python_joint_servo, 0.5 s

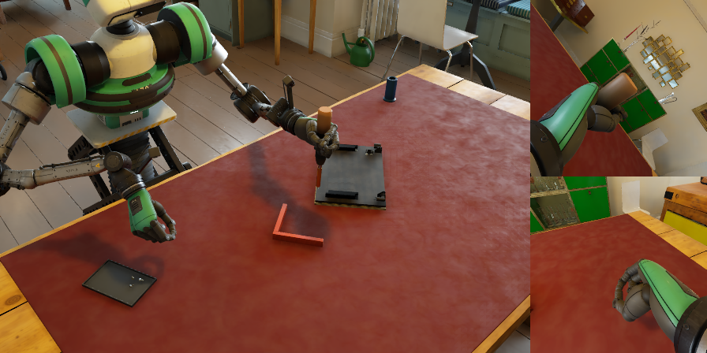R joints 29 55 -38 128 16 -69 110, 524 -168 850, 38 50 -78, 77 -64 -3, 0, tips 17 40 106, 20 50 107, 6 45 64, -10 42 57, -22 41 52. L joints 35 29 -21 107 -4 -36 128, 681 165 1038, 73 -68 1, -68 -73 2, 0, tips 14 -49 121, 23 -43 123, 5 -46 123, -9 -34 64, -21 -36 65. Torso joints 206. Base. Camera 1409 -653 1720, -62 54 -58, 66 75 0
right.servo_j([0.515, 0.958, -0.657, 2.231, 0.272, -1.202, 1.923])
right.gripper.move(0.000)
right.move_thumb(0.017, 0.040, 0.106)
right.move_index(0.020, 0.050, 0.107)
right.move_middle(0.006, 0.045, 0.064)
right.move_ring(-0.010, 0.042, 0.057)
right.move_little(-0.022, 0.041, 0.052)
left.servo_j([0.605, 0.499, -0.361, 1.860, -0.074, -0.620, 2.238])
left.gripper.move(0.000)
left.move_thumb(0.014, -0.049, 0.121)
left.move_index(0.023, -0.043, 0.123)
left.move_middle(0.005, -0.046, 0.123)
left.move_ring(-0.009, -0.034, 0.064)
left.move_little(-0.021, -0.036, 0.065)
torso.move(0.206)
base.move(0.000, 0.000, 0.000)

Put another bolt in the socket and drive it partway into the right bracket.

right.servo_j([0.655, 0.978, -0.723, 2.140, 0.411, -1.460, 1.651])
right.move_thumb(0.020, 0.057, 0.096)
right.move_index(0.023, 0.036, 0.097)
right.move_middle(0.006, 0.044, 0.064)
right.move_ring(-0.011, 0.042, 0.056)
right.move_little(-0.021, 0.041, 0.052)
left.servo_j([0.609, 0.542, -0.249, 1.655, -0.101, -0.488, 2.249])
left.move_thumb(0.009, -0.063, 0.114)
left.move_index(0.018, -0.032, 0.117)
left.move_middle(0.005, -0.034, 0.115)
left.move_ring(-0.009, -0.037, 0.060)
left.move_little(-0.021, -0.039, 0.059)
